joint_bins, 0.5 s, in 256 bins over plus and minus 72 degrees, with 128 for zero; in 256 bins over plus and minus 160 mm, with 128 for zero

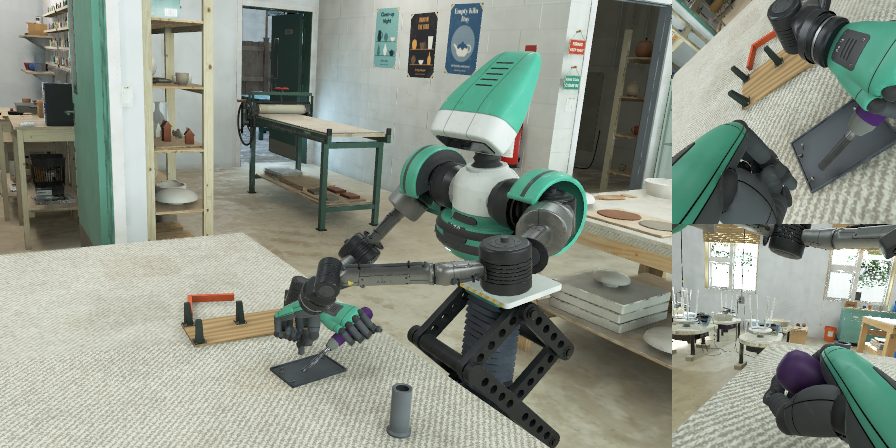R joints 41 20 -44 79 110 -81 -52, 380 48 66, -59 44 -68, 8 87 49, 0, tips 35 63 103, 20 35 71, 6 36 68, -9 33 63, -22 32 60. L joints 89 33 -91 71 113 -56 -53, 583 71 92, 0 1 -100, -16 99 1, 0, tips 21 -44 81, 18 -48 124, 6 -43 74, -10 -40 66, -22 -39 60. Torso joints 227. Base. Camera 1125 1152 686, -48 -84 -25, -88 48 5

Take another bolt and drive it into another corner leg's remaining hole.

140 119 125 108 130 116 137 0 128 128 128 128 128 128 128 128 128 127 127 127 128 128 128 128 128 128 128 128 128 128 0 128 128 128 128 128 128 128 128 128 128 128 128 128 128 128 128 128 128 128
